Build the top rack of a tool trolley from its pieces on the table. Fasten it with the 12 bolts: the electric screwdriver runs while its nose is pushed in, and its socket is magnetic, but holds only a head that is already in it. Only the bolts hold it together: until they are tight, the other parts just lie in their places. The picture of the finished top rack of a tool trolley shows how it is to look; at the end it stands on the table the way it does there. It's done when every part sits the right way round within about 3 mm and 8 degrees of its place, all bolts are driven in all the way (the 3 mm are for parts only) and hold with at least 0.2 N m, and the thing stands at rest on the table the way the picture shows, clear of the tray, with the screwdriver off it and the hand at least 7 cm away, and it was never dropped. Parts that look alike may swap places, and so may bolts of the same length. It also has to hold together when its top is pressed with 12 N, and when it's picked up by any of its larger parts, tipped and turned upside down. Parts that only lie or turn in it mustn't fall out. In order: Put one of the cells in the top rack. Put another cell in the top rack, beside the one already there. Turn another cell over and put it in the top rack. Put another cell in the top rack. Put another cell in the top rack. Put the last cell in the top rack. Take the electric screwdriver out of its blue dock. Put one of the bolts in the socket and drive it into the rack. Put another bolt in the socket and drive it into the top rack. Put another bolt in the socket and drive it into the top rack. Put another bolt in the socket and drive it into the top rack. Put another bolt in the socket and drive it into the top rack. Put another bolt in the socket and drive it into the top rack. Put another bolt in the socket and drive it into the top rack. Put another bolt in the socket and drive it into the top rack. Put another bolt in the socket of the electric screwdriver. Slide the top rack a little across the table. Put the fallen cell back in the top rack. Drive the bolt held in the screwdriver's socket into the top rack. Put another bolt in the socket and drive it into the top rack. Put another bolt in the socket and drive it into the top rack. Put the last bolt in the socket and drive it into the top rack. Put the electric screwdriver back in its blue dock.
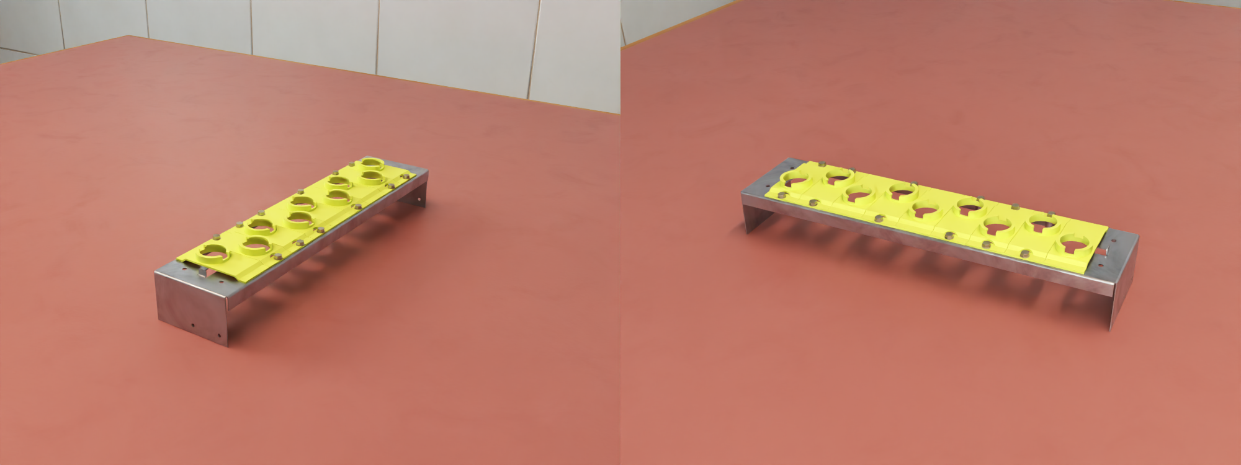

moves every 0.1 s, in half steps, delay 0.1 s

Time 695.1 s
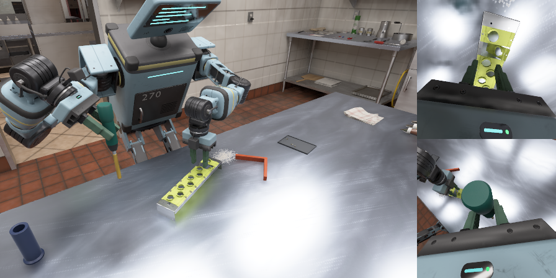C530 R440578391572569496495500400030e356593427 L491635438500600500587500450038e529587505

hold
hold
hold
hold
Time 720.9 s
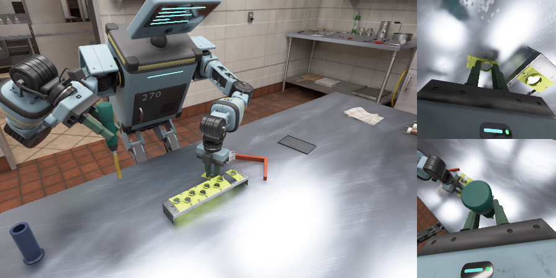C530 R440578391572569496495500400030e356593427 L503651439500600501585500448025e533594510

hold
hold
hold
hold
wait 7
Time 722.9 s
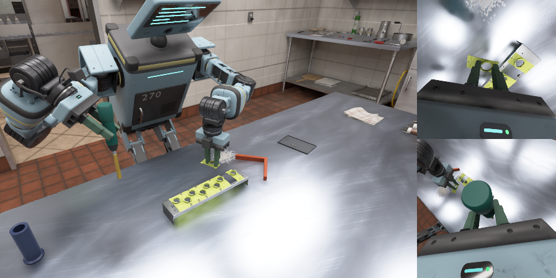C530 R440578391572569496495500400030e356593427 L503634439500600500585500448025e535585509

L500472500
L500486500
hold
hold
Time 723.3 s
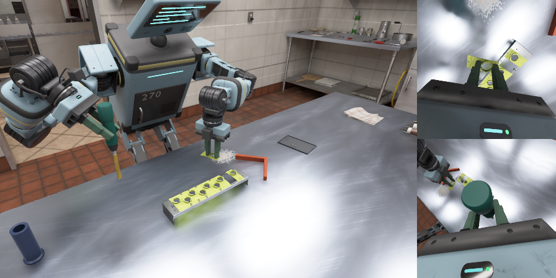C530 R440578391572569496495500400030e355593427 L503626439500600501585500448025e535581508

hold
hold
hold
B500499500
B500494500
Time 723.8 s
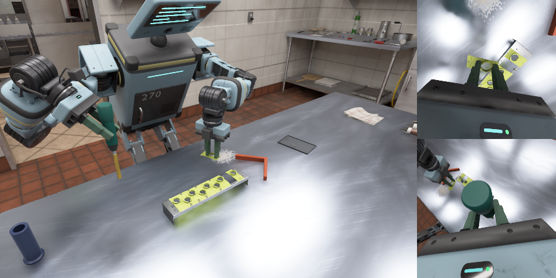C530 R440578391572569496495500400030e355593427 L503626439500600501585500448025e535581508

B500486500
B500479500
B500473500
B500470500
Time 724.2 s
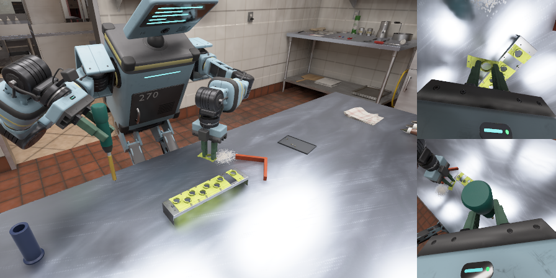C530 R436578388572569496495500400030e351593423 L499626436500600501585500448025e530581505

B500469500
B500471500
B500474500
B500480500
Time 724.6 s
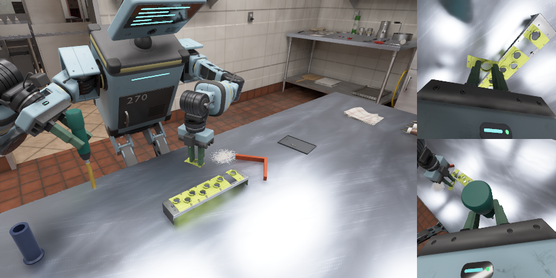C530 R425578379572569496495500400030e341593415 L488626427500600501585500448025e520581497

B500487500
hold
hold
hold
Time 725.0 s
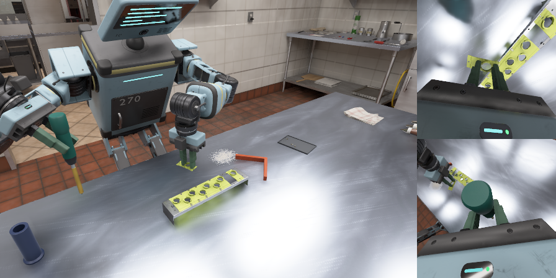C530 R419578375573569496495500400030e335593412 L482626423500600501585500448025e515581493

hold
hold
hold
hold
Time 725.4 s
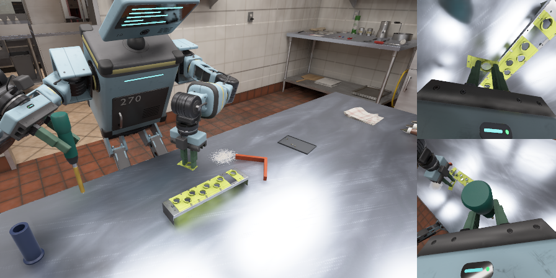C530 R420578376572569496495500400030e336593412 L483626424500600501585500448025e515581493

hold
hold
hold
hold
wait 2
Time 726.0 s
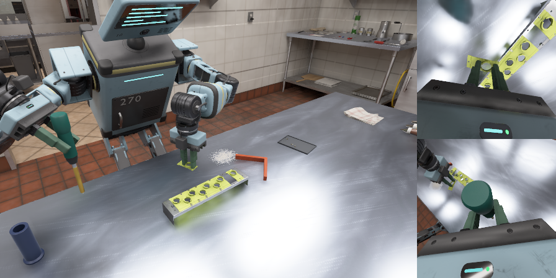C530 R420578376572569496495500400030e336593412 L483626424500600501585500448025e515581493

hold
hold
hold
L503500499
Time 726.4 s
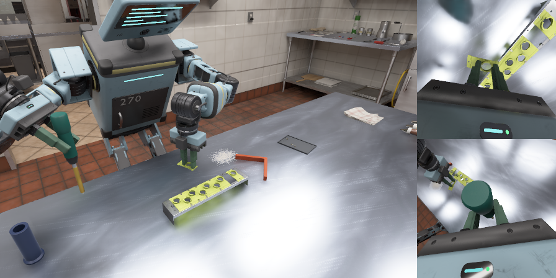C530 R420578376572569496495500400030e336593412 L483626424500600501585500448025e515581493

L514500500500504500500
L531502501501510498500
L555504501502516497500
L577504501502522497500
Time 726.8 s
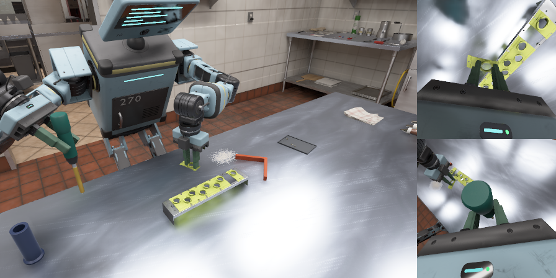C530 R420578376572569496495500400030e336593412 L486627424501600501583500445025e516581494

L593504502504526498500
L600508502505528496500
L594516500503528495500
L580524498502524497500
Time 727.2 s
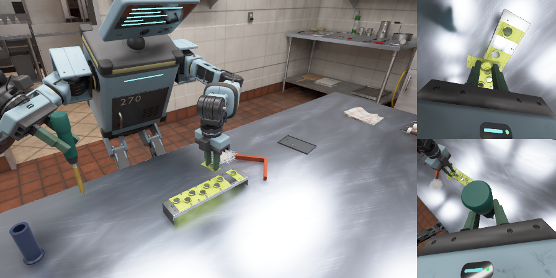C530 R420578376572569496495500400030e336593412 L505628424503600504571500430025e520580497

L553532499501516498500
L526536501499508497500
L509530501
L502520501500500500500
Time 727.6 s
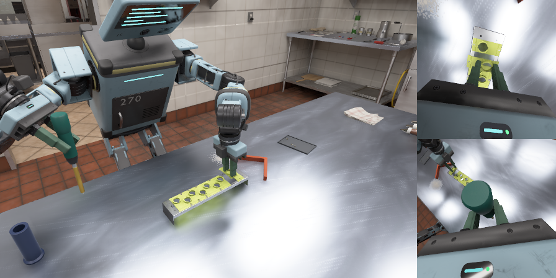C530 R420578376572569496495500400030e336593412 L518635424505600504562500421025e522582498

L500510500
hold
hold
hold
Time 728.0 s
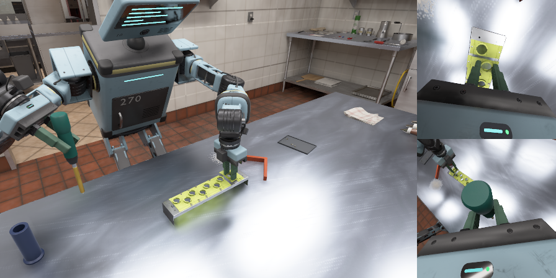C530 R420578376572569496495500400030e336593412 L518637424505600504561500421025e521583498

hold
hold
hold
hold
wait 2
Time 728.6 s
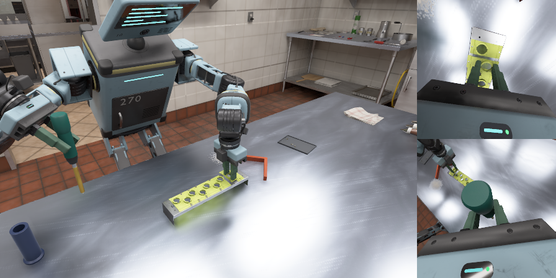C530 R420578376572569496495500400030e336593412 L518637424505600504562500421025e521583498

hold
hold
hold
hold
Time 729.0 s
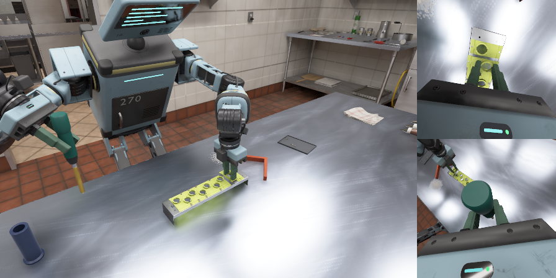C530 R420578376572569496495500400030e336593412 L518637424505600504562500421025e521583498

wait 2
L500502500500500500509
L498506499
L498512499500502500500
L500510500
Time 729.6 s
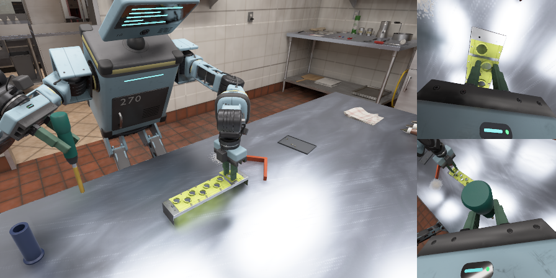C530 R420578376572569496495500400030e336593412 L518638424505600504562500421026e521584498

L500506500
L500504500
L500506500
L502506501
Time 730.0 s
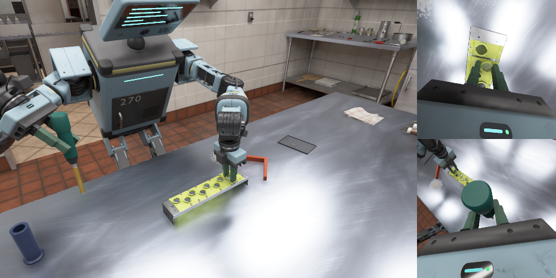C530 R420578376572569496495500400030e336593412 L518640423505600504561500421026e521584498

L500504500
hold
L496500499
L496500499
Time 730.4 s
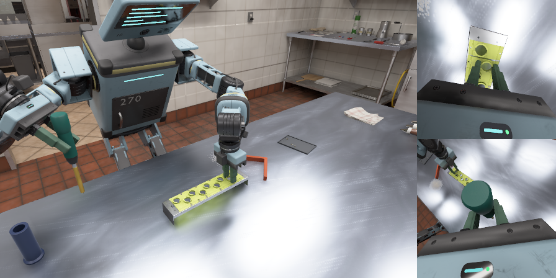C530 R420578376572569496495500400030e336593412 L518640423505600504561500421026e521585498

L497500498
L498500499499500502500e503494499
L498500499498500503500
L500502500497500505500
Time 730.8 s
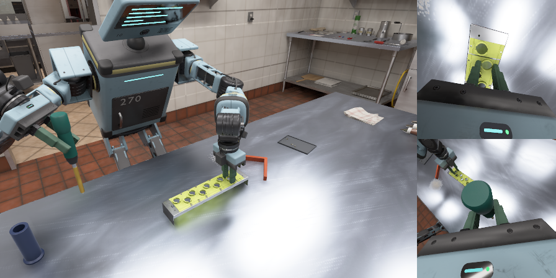C530 R420578376572569496495500400030e336593412 L517641423505600504561500421026e521584498

L500502500497500505500
L502502501497500505500
L502502501497500505500
hold
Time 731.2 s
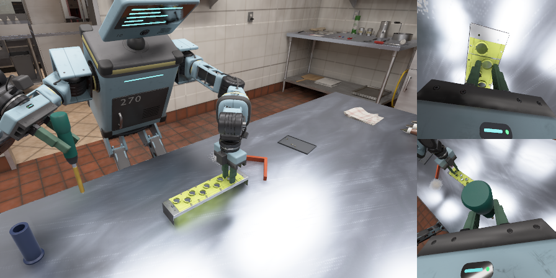C530 R420578376572569496495500400030e336593412 L517641423501600501561500421026e522585499

hold
hold
hold
hold
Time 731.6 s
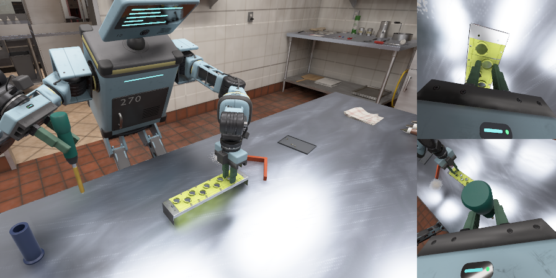C530 R420578376572569496495500400030e336593412 L517641423500600501561500421026e523585500

hold
hold
hold
hold
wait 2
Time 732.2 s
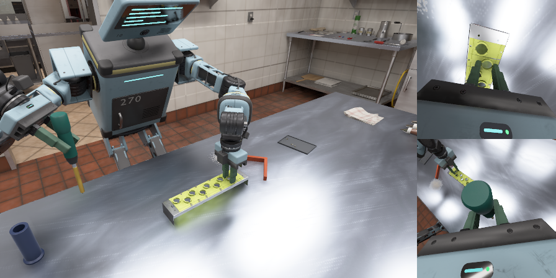C530 R420578376572569496495500400030e336593412 L517641423500600501561500421026e523585500

hold
hold
hold
hold
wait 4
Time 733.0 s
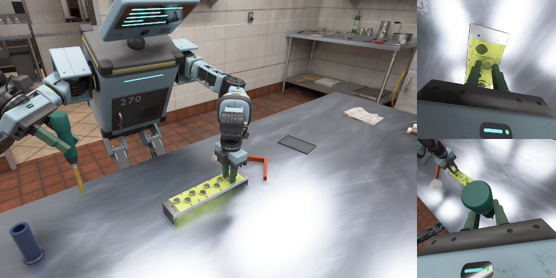C530 R420578376572569496495500400030e336593412 L517641423500600501561500421026e523585500

hold
hold
hold
hold
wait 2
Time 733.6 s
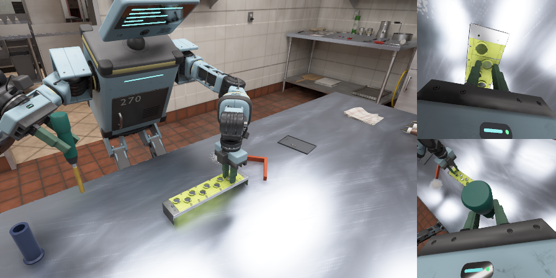C530 R420578376572569496495500400030e336593412 L517641423500600501561500421026e523585500

hold
hold
hold
hold
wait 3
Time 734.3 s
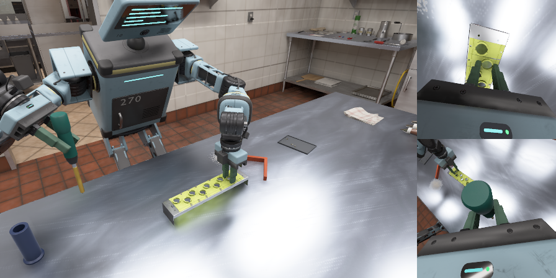C530 R420578376572569496495500400030e336593412 L517641423500600501561500421026e523585500

hold
hold
hold
hold
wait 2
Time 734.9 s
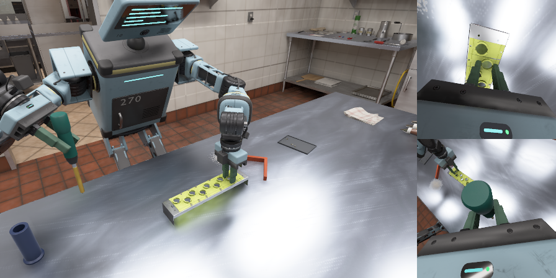C530 R420578376572569496495500400030e336593412 L517641423500600501561500421026e523585500

hold
hold
hold
hold
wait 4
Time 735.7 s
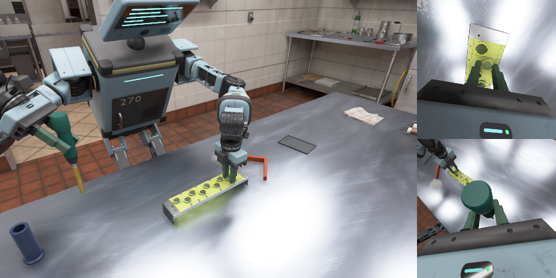C530 R420578376572569496495500400030e336593412 L517641423500600501561500421026e523585500

hold
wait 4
L500502500500500500504
hold
hold
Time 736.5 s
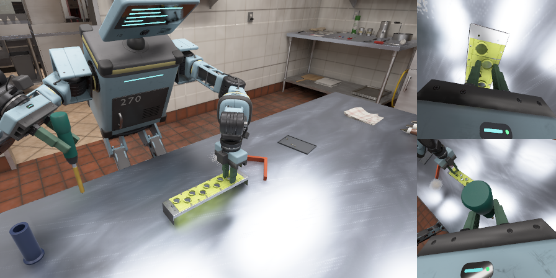C530 R420578376572569496495500400030e336593412 L517641423500600501561500421025e523585500

hold
L498500499
L498500499500498500500
hold
L498500499500498500500
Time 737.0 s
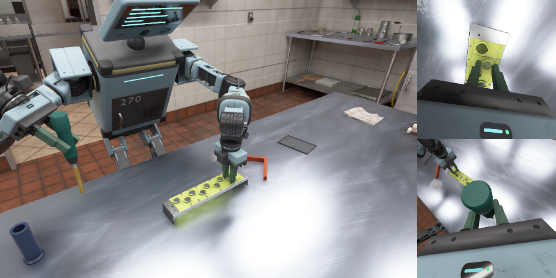C530 R420578376572569496495500400030e336593412 L517641423500600501562500421025e523585500

hold
hold
hold
hold
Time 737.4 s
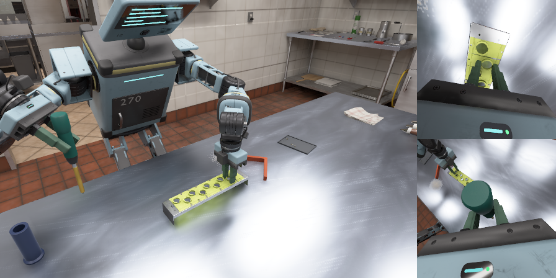C530 R420578376572569496495500400030e336593412 L517641423500600501562500422025e522585499

hold
hold
hold
hold
hold
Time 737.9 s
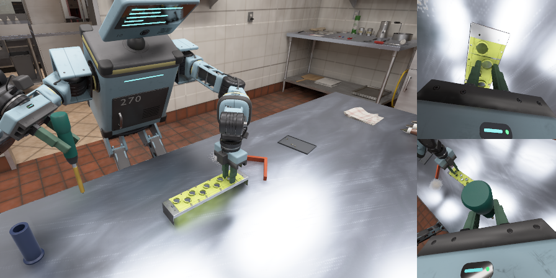C530 R420578376572569496495500400030e336593412 L517641423500600501562500422025e522585499

hold
hold
hold
hold
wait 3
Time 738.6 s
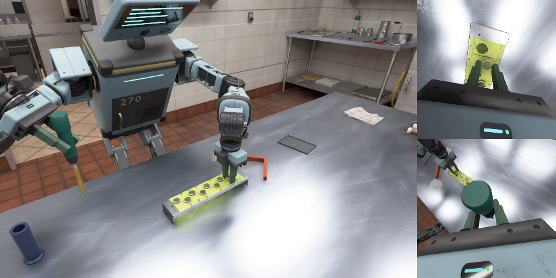C530 R420578376572569496495500400030e336593412 L517641423500600501562500422025e522585499

hold
hold
hold
hold
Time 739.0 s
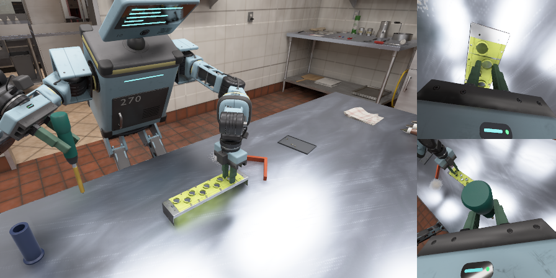C530 R420578376572569496495500400030e336593412 L517641423500600501562500422025e522585499

hold
hold
hold
hold
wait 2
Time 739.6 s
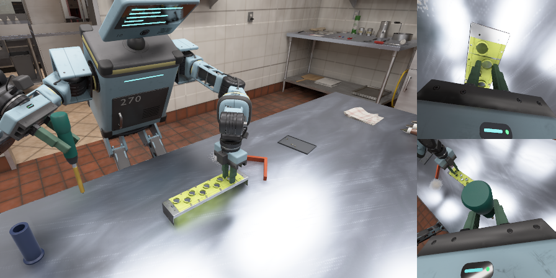C530 R420578376572569496495500400030e336593412 L517641423500600501562500422025e522585499

hold
hold
hold
hold
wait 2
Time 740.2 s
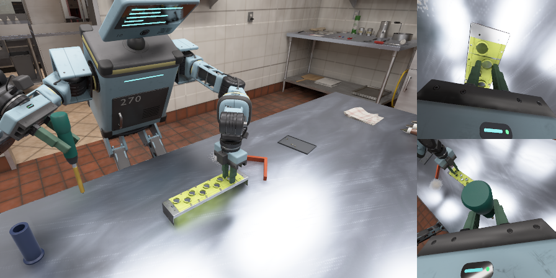C530 R420578376572569496495500400030e336593412 L517641423500600501562500422025e522585499

hold
hold
hold
hold
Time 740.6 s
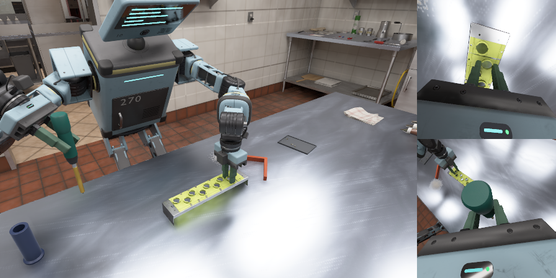C530 R420578376572569496495500400030e336593412 L517641423500600501562500422025e522585499

hold
hold
hold
hold
hold
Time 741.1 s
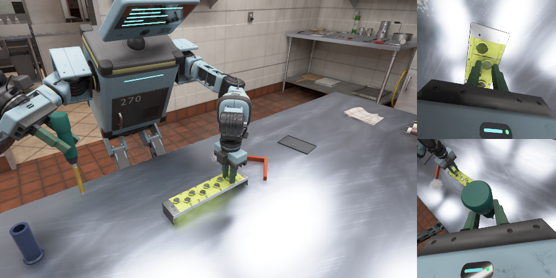C530 R420578376572569496495500400030e336593412 L517641423500600501562500422025e522585499

hold
hold
hold
hold
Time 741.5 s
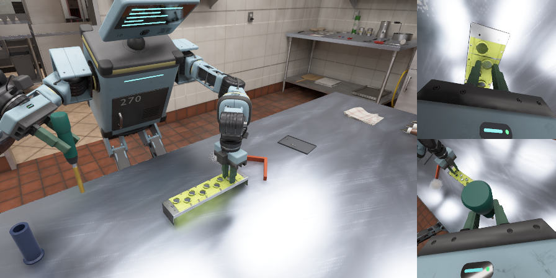C530 R420578376572569496495500400030e336593412 L517641423500600501562500422025e522585499

hold
hold
hold
hold
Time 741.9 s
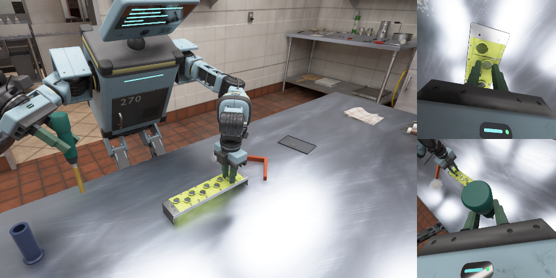C530 R420578376572569496495500400030e336593412 L517641423500600501562500422025e522585499

hold
hold
hold
hold
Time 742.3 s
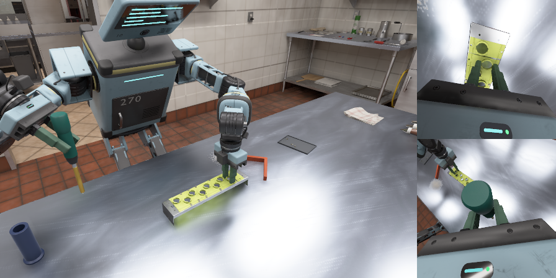C530 R420578376572569496495500400030e336593412 L517641423500600501562500422025e522585499

hold
hold
hold
hold
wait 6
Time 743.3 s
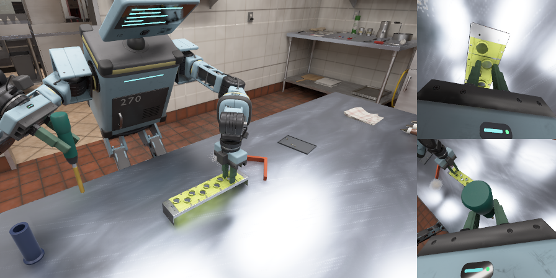C530 R420578376572569496495500400030e336593412 L517641423500600501562500422025e522585499

hold
hold
hold
hold
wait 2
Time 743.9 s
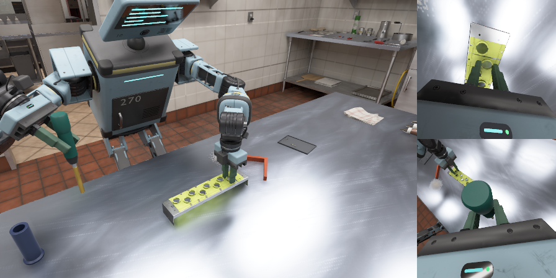C530 R420578376572569496495500400030e336593412 L517641423500600501562500422025e522585499

hold
hold
hold
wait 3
L500500500500500500514
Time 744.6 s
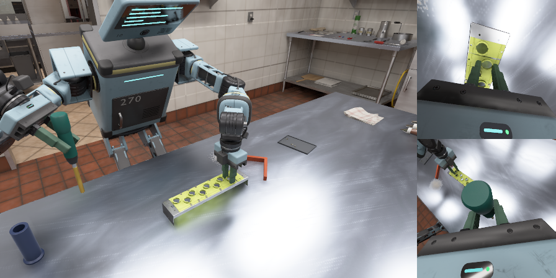C530 R420578376572569496495500400030e336593412 L517641423500600501562500422025e522585499

L500500500500500500503
hold
L500498500
L500496500
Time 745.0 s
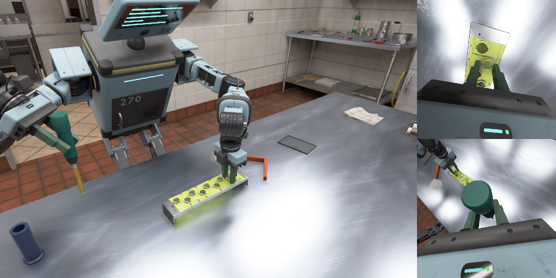C530 R420578376572569496495500400030e336593412 L517641423500600501562500422028e522585499

L500492500
L500486500500500500505
L500476500
L500468500
